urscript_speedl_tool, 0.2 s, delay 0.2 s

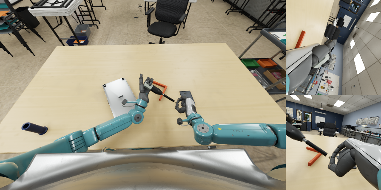R 199 522 273, -39 76 52, 47 -32 82, 0, tips 18 38 106, 20 51 108, 7 45 62. L 50 379 352, 47 -80 39, -10 -48 -87, 0, tips 66 -94 80, 22 -43 78, 5 -41 76. Base. Head -1 58. Camera 1369, 0 85 53, 100 0 0

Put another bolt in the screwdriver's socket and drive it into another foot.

speedl(in_tool([0.005, -0.002, 0.003, 0.54, 0.01, 0.09]), a=5) # right
rq_move(255) # right
set_thumb([0.000, 0.000, 0.000]) # right
set_index([0.000, 0.000, 0.000]) # right
set_middle([0.000, 0.000, 0.000]) # right
speedl(in_tool([0.000, 0.000, 0.000, 0.00, 0.00, 0.00]), a=5) # left
rq_move(255) # left
set_thumb([0.000, 0.000, 0.000]) # left
set_index([0.000, 0.000, 0.000]) # left
set_middle([0.000, 0.000, 0.000]) # left
set_base([0.000, 0.000, 0.00])
set_head([0.00, 0.00])
